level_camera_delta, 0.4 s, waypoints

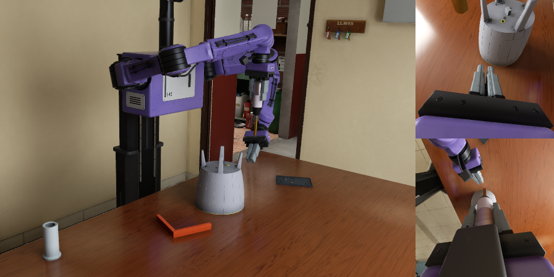R 192 237 1520, -1 100 0, 80 0 -60, 35. L 186 484 1546, -27 62 -74, -86 18 47, 8. Base. Camera 619, 1 26 97, 100 -4 0

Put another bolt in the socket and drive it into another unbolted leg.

R510500514500499499490 L536542545513481466501 B500500500
